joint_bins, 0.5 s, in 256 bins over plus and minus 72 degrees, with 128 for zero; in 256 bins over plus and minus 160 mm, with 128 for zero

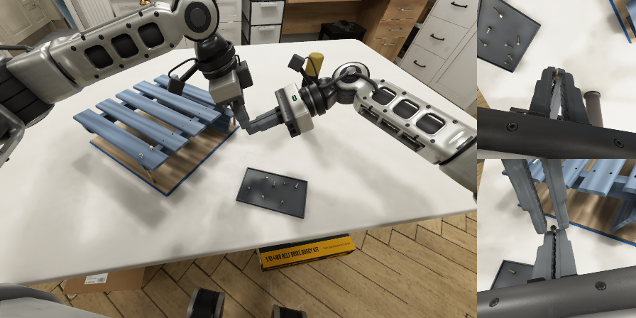R joints 66 23 -67 77 -60 65 -66, 470 54 102, -22 85 -47, 97 25 -1, 2. L joints 80 36 -70 100 89 -84 -12, 466 71 124, 9 -35 -93, 97 26 0, 12. Torso joints 290. Base. Head 11 49. Camera 117 15 401, 65 13 -75, 19 -98 0

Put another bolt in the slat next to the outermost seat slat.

128 128 128 128 128 128 128 0 128 128 128 128 128 128 128 0 128 128 128 128 128 128
